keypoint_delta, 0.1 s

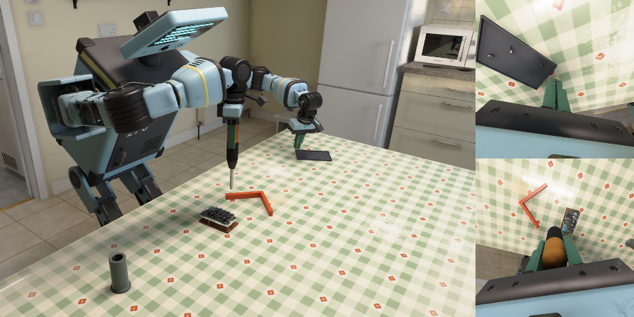R -4 421 1048, 0 100 0, -10 0 -99, 34. L 266 609 1488, -13 97 19, -93 -5 -36, 2. Base. Camera 1429, 1 41 91, 100 -3 0

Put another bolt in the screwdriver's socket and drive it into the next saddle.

R500499500496500466503499534 L481498471491500478483503472 B500500500
